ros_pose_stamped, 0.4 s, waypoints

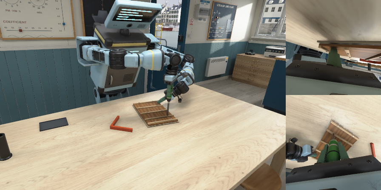R 514 85 940, -1 0 -100, 50 -87 0, 30. L 326 167 790, -55 -55 -63, 71 -70 0, 0. Base. Camera 1241 -632 1321, -76 54 -37, 57 82 3
right_pose: {position: {x: 0.5143, y: 0.0855, z: 0.9397}, orientation: {x: -0.966, y: -0.260, z: 0.003, w: 0.001}}
right_gripper: {position: 0.0298}
left_pose: {position: {x: 0.3256, y: 0.1674, z: 0.7898}, orientation: {x: 0.834, y: 0.347, z: -0.396, w: 0.166}}
left_gripper: {position: 0.0000}
base: {forward: 0.0000, left: 0.0000, turn_left: 0.000}

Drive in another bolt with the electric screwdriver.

right_pose: {position: {x: 0.5153, y: 0.0854, z: 0.9371}, orientation: {x: -0.966, y: -0.260, z: 0.002, w: 0.000}}
right_gripper: {position: 0.0002}
left_pose: {position: {x: 0.3247, y: 0.1683, z: 0.7839}, orientation: {x: 0.836, y: 0.348, z: -0.392, w: 0.162}}
